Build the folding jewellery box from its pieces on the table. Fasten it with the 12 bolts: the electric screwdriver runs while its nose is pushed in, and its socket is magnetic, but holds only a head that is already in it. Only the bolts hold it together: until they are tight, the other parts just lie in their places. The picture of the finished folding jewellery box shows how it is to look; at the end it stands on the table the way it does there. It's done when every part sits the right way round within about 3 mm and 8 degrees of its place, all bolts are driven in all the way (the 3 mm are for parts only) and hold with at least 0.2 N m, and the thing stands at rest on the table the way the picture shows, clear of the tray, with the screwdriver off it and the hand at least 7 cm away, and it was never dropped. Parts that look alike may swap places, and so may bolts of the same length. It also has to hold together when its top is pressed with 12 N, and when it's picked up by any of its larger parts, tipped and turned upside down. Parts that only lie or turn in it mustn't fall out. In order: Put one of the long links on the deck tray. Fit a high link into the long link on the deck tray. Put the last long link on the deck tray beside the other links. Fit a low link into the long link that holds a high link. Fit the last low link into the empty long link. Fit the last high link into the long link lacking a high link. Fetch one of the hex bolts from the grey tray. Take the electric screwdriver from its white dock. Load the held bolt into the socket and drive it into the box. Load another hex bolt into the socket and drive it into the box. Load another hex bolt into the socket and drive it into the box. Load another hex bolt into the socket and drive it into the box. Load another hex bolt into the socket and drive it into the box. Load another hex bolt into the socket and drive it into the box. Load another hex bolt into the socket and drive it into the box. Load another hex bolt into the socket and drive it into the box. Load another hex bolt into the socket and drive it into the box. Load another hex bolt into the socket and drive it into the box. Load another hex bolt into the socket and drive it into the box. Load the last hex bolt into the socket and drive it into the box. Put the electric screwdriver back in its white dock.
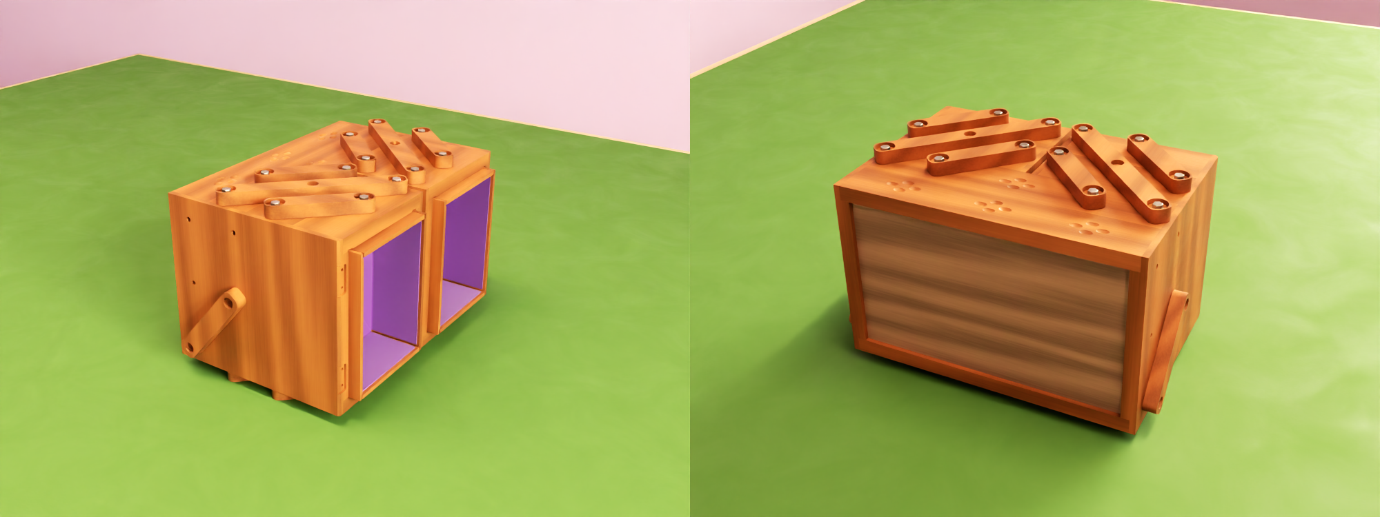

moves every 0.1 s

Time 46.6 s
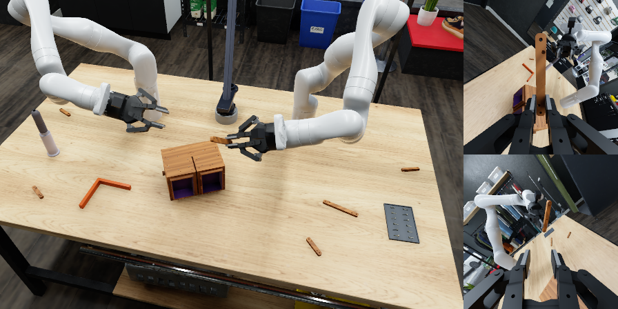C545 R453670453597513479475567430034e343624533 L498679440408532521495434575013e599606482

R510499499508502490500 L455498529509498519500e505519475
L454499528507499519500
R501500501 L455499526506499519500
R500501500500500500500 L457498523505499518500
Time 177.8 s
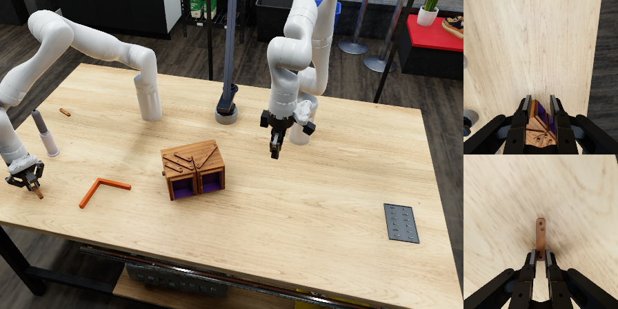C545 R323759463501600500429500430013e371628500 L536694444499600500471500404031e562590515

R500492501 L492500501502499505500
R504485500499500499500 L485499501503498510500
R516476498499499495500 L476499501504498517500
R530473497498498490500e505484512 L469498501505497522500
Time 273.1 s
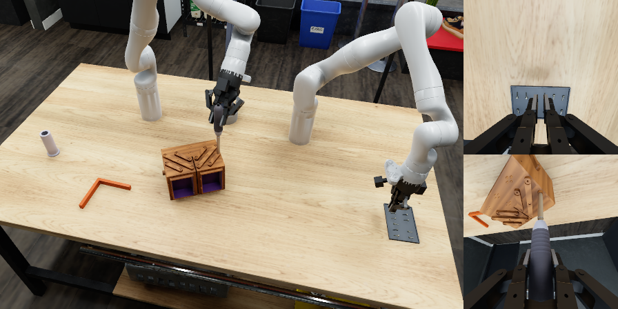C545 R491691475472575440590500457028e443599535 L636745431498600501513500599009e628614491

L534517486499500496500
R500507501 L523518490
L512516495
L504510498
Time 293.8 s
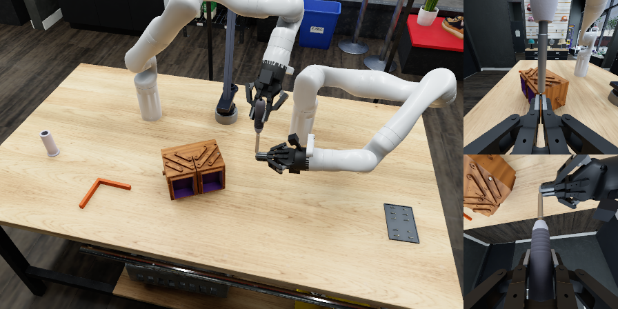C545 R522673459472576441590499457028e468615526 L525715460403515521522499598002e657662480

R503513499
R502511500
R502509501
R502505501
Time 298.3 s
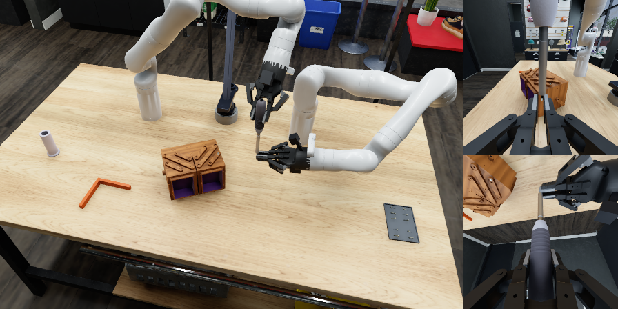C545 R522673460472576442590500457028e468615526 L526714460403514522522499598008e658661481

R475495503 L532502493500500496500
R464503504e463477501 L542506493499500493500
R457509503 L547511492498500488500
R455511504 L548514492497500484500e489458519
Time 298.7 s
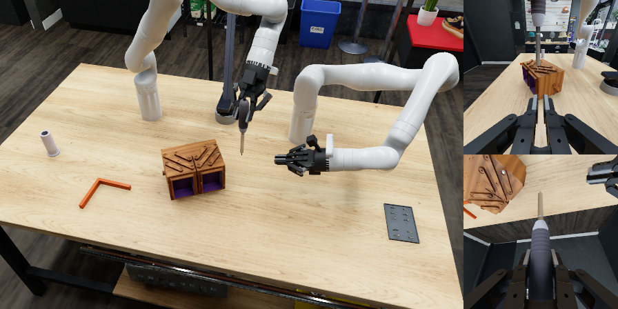C545 R508674461472576441590500457028e454607527 L543716457405525521521498598008e659651490

R453512504501500499500 L550515490497500482500
R454514505 L551515489497500482500
R459514504 L551516488497500482500
R470514504 L551516488497500481500
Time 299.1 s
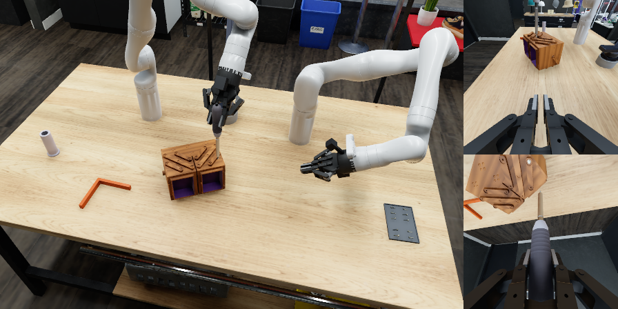C545 R488681462473576441590499457028e438598532 L564723453415549518519498598008e654636497

R483513503 L551516490497500481500
R493509503 L552515491497500482500
R498504501 L553516490496500482500
R500501500 L553516490496500481500
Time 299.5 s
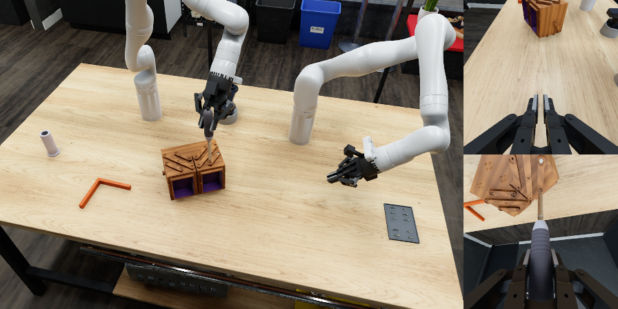C545 R484685463473576441590499457028e435597533 L587729449430570515518497598008e648627501

L552515490497500481500
L552514489497500482500
L552514489496500482500
L552514490496500482500
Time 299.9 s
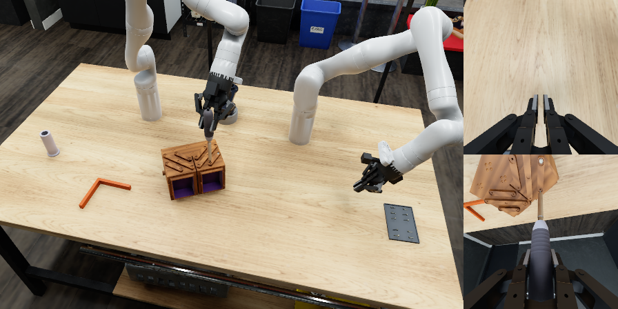C545 R484685463473576441590499457028e436597533 L609736445451586510516497599008e644622501

L552514490496501481500
L552514489496500481500
L551514489495500482500
L550515490495500481500
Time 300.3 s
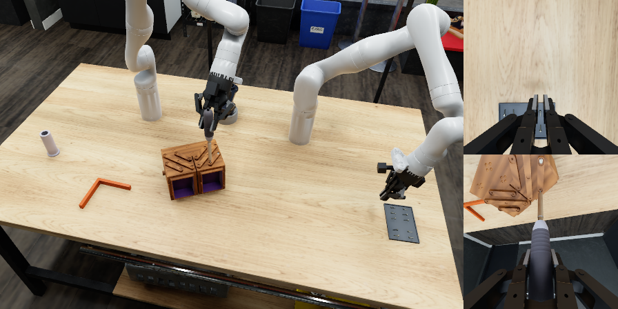C545 R484685463473576441590499457028e436597533 L632742441475597505516499599008e640620500

L543519491496500481500
L532521492496501484500
L519519496497501488500
L507513498498500492500
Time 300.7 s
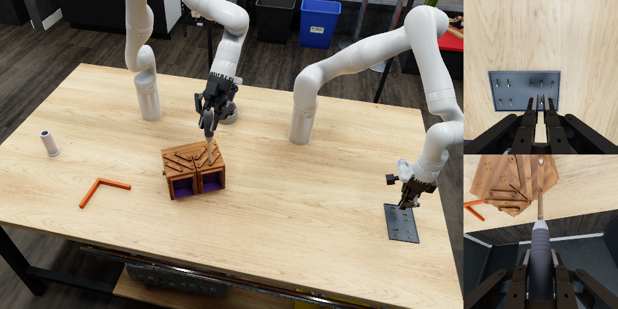C545 R484685463473576441590499457028e436597533 L646751438497600501516500599008e637619496

L501507498
hold
hold
hold
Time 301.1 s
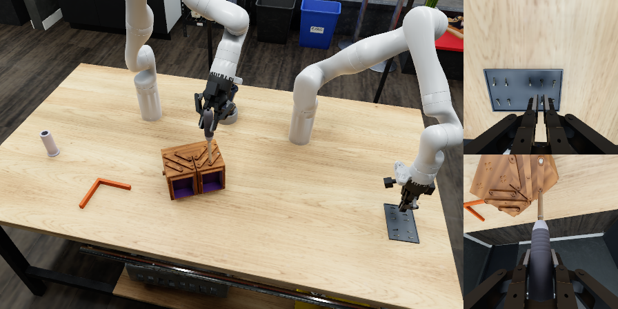C545 R484685463473576441590499457028e436597533 L647752438500600500516500599008e636618494

hold
hold
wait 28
R500500501 L498504501500499500500
R500502501 L495510503500497500500
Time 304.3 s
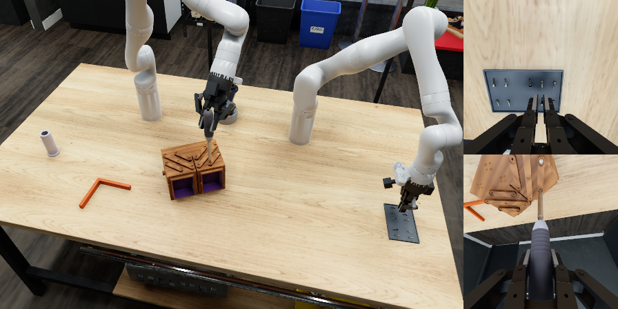C545 R484685463473576441590499457028e436597533 L646753438500600500515500599008e635618494

R500504501 L494514503500496500500
R500504501 L496515501
R500503501 L498512500500499500500
R500502500 L498508501
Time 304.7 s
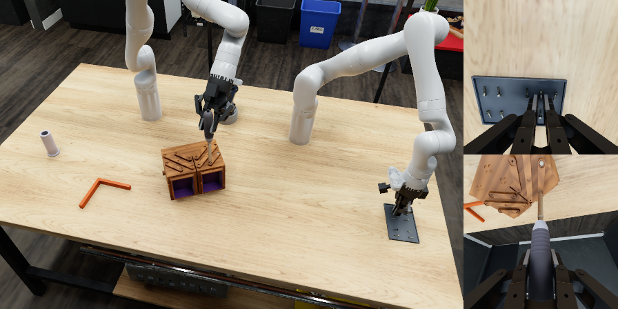C545 R484687463473576441590499457028e436597533 L644759439500600500511500599008e636621491

R500501499 L500504500
L500504501
R500501499 L500503500
R501501500
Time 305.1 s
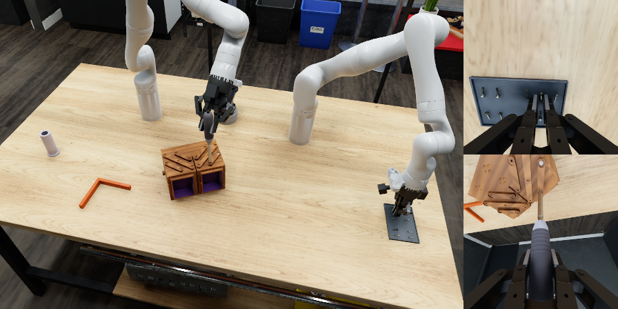C545 R484688463473576441590499457028e436598533 L644760439500600500511500599008e636621490

R500500501
hold
R499499500
R500500498
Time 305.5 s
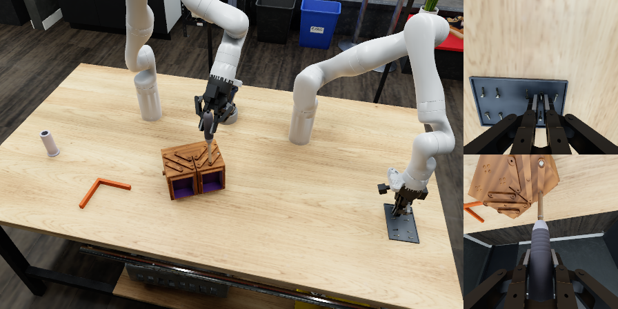C545 R483688463473576441590499457028e436598533 L644760439500600500511500599008e636621490

hold
R501501501
hold
R501501501
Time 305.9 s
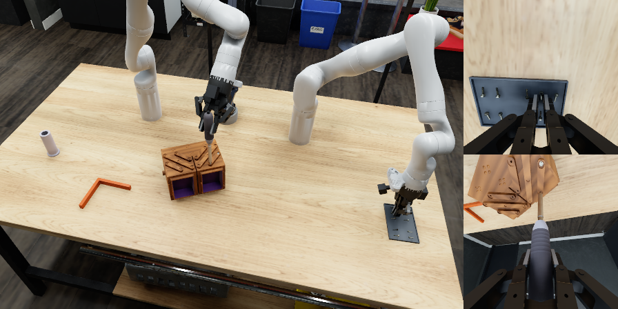C545 R484688463473576441590499457028e436598532 L644760439500600500511500599008e636621490

R500501500
hold
hold
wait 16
L500502500500500500495
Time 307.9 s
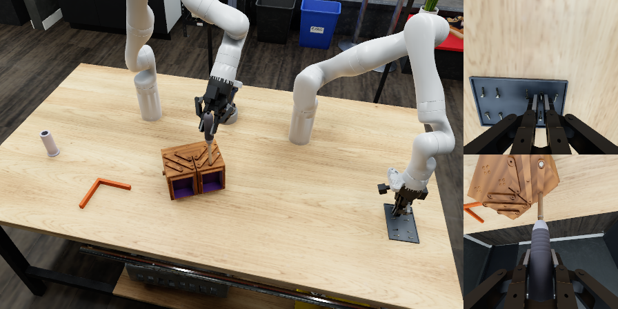C545 R484689463473576441590499457028e436598532 L644760439500600500511500599008e636621490

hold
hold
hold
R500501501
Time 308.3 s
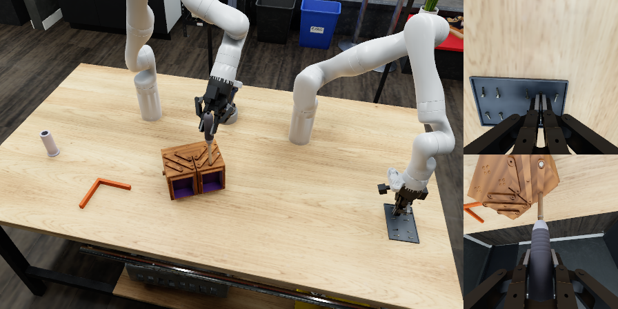C545 R484689463473576441590499457028e436598532 L644760439500600500511500599002e636621490

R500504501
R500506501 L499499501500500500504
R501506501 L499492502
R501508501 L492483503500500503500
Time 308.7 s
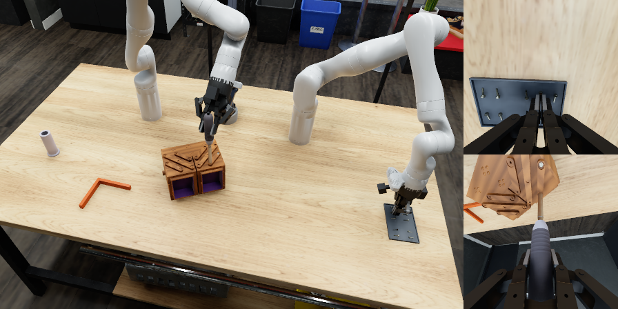C545 R484690463473576441590499457028e437598532 L644759439500600500511500599002e636620491

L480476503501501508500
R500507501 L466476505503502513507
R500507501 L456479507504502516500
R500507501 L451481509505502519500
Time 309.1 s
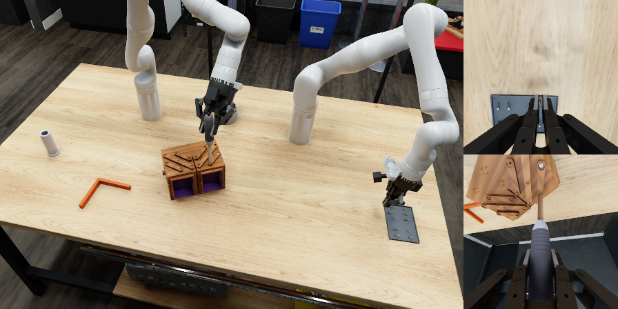C545 R484690463472576441590499457028e437598532 L631749441484599503514499599003e637618497

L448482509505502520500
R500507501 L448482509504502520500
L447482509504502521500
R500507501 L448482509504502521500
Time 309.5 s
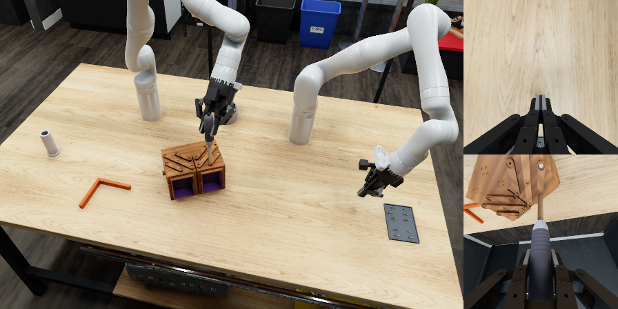C545 R484690463473576441590499457028e437598532 L608741445457590509517498599001e642621500

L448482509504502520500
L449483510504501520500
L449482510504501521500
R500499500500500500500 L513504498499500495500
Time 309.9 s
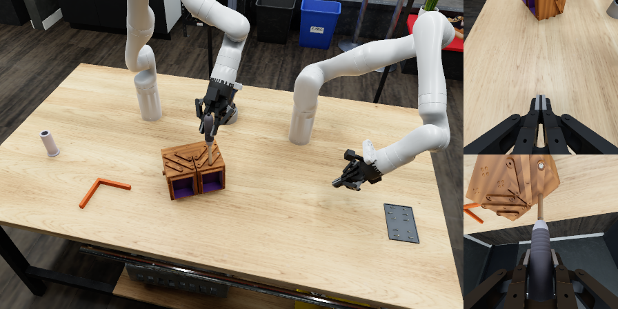C545 R484691463473576441590499457028e437598532 L586733449434574515520498598001e648627499

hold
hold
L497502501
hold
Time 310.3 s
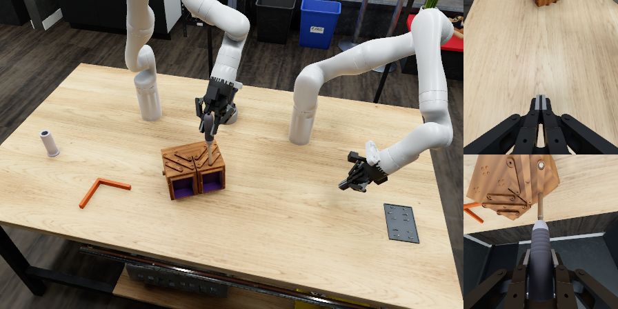C545 R484690463473576441590499457028e437598532 L595736447443581513519498598001e645624500

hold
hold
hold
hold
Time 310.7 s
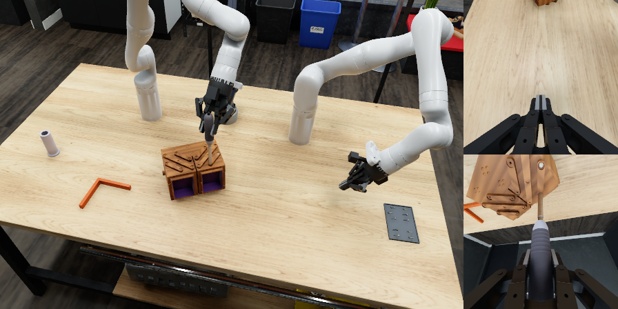C545 R484690463473576441590499457028e437598532 L595736447443581513519498598001e645624500

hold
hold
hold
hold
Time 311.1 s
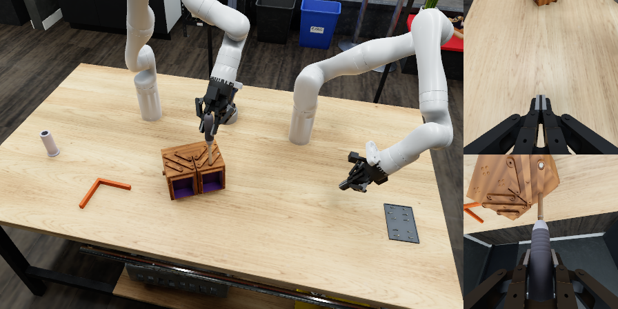C545 R484690463473576441590499457028e437598532 L595736447443581513519498598001e645624500

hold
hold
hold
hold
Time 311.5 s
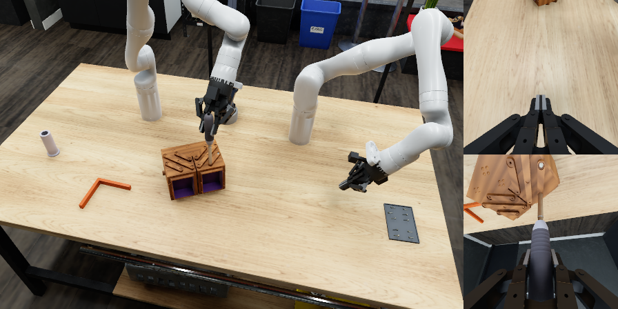C545 R484690463473576441590499457028e437598532 L595736447443581513519498598001e645624500

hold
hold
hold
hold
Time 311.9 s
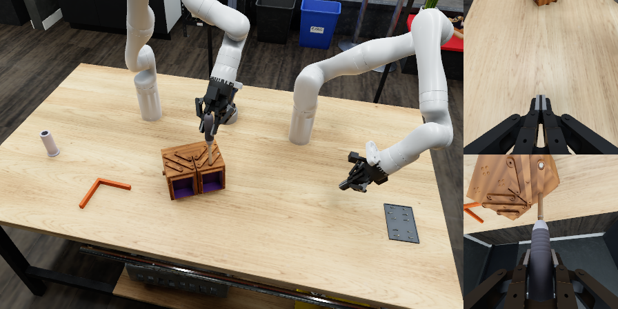C545 R484690463473576441590499457028e437598532 L595736447443581513519498598001e645624500

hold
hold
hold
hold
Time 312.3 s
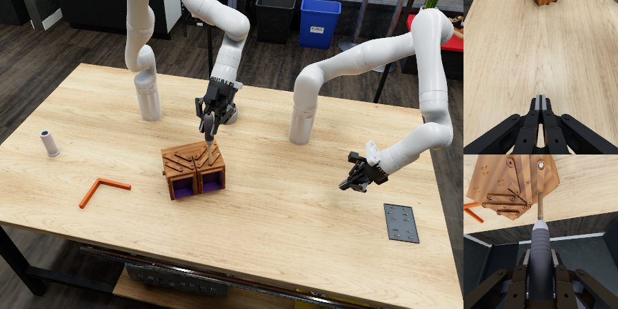C545 R484690463473576441590499457028e437598532 L595736447443581513519498598001e645624500

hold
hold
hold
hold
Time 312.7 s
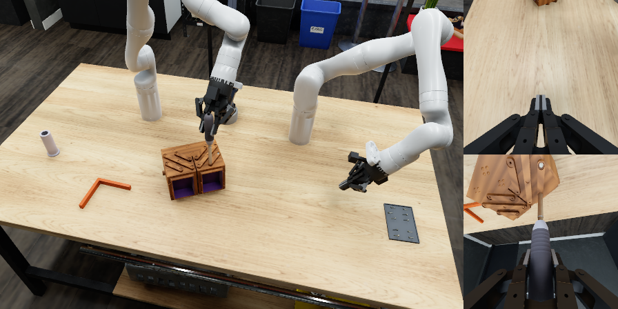C545 R484690463473576441590499457028e437598532 L595736447443581513519498598001e645624500

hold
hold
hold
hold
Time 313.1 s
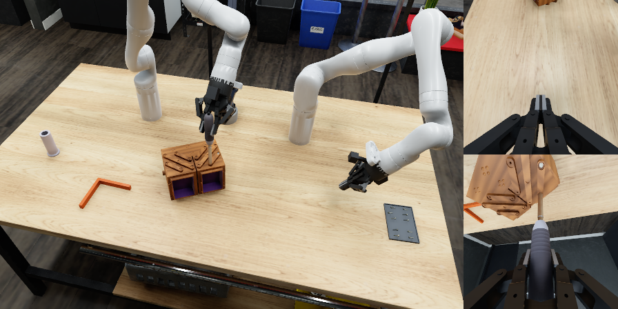C545 R484690463473576441590499457028e437598532 L595736447443581513519498598001e645624500

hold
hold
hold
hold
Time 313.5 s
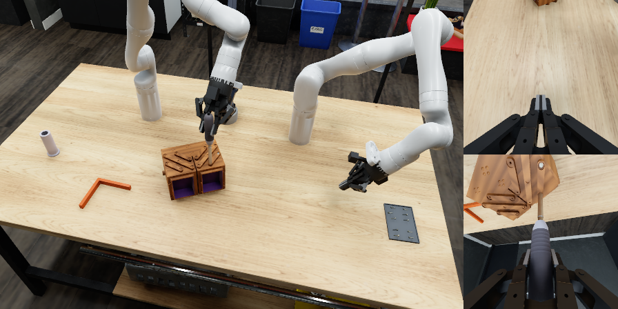C545 R484690463473576441590499457028e437598532 L595736447443581513519498598001e645624500

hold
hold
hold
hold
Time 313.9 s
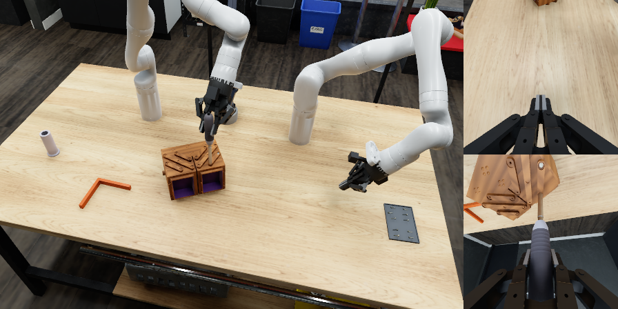C545 R484690463473576441590499457028e437598532 L595736447443581513519498598001e645624500

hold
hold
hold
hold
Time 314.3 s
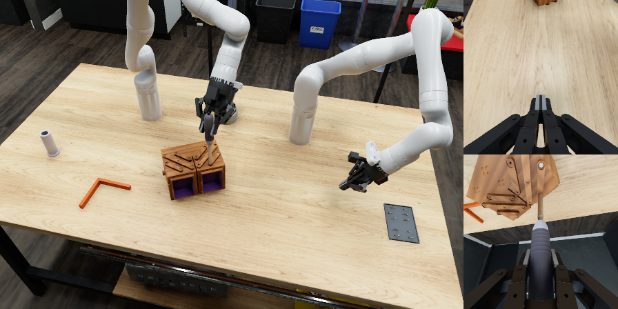C545 R484690463473576441590499457028e437598532 L595736447443581513519498598001e645624500

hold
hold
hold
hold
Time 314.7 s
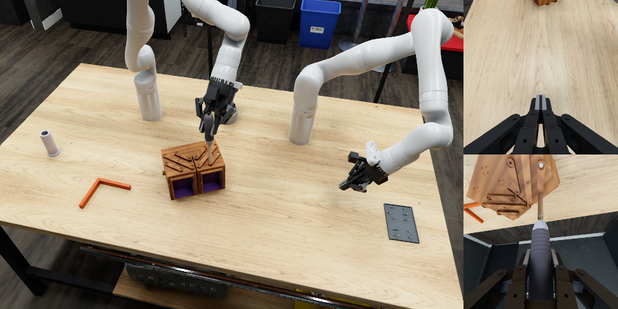C545 R484690463473576441590499457028e437598532 L595736447443581513519498598001e645624500

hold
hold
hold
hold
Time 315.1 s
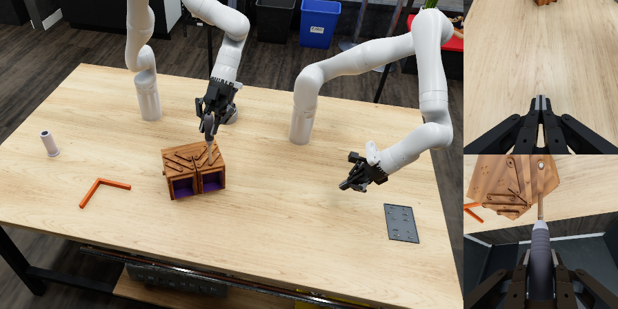C545 R484690463473576441590499457028e437598532 L595736447443581513519498598001e645624500

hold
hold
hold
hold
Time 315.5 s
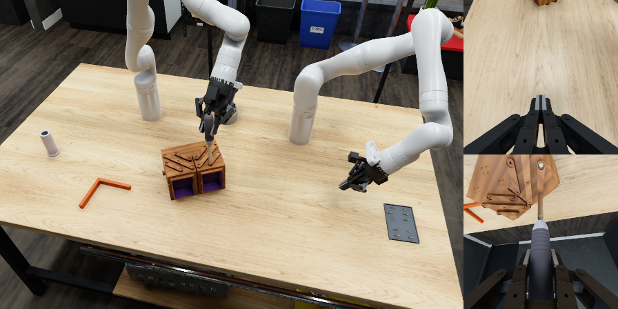C545 R484690463473576441590499457028e437598532 L595736447443581513519498598001e645624500

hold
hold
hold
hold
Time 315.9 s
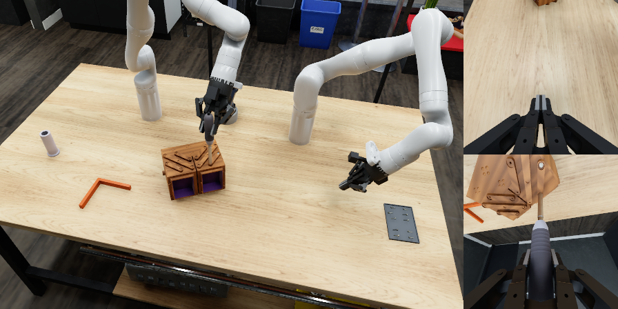C545 R484690463473576441590499457028e437598532 L595736447443581513519498598001e645624500

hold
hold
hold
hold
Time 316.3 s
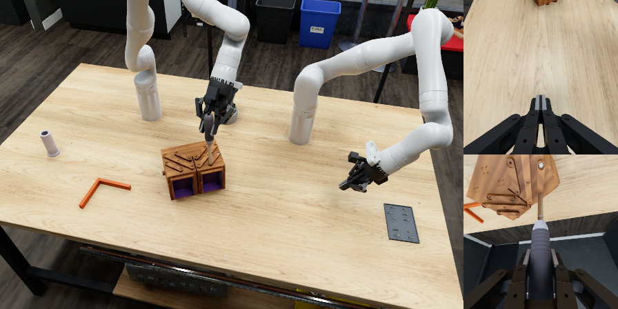C545 R484690463473576441590499457028e437598532 L595736447443581513519498598001e645624500

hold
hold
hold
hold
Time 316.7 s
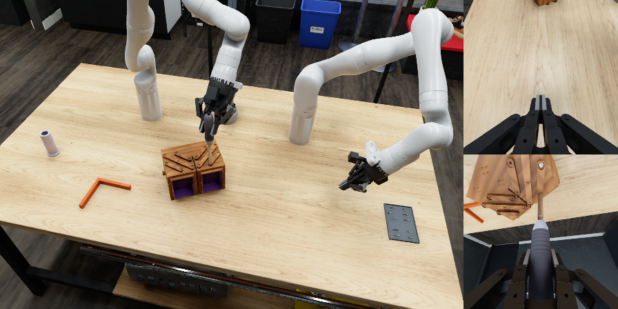C545 R484690463473576441590499457028e437598532 L595736447443581513519498598001e645624500

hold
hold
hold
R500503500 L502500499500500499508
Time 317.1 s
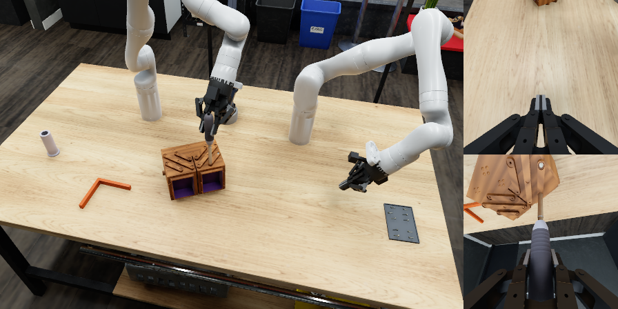C545 R484690463473576441590499457028e437598532 L595736447443581513519498598001e645624500

L507502496499500496500
R500505500 L517503491498500491500
R500507501 L528505486497500485500
R500507501 L538506481495500481500
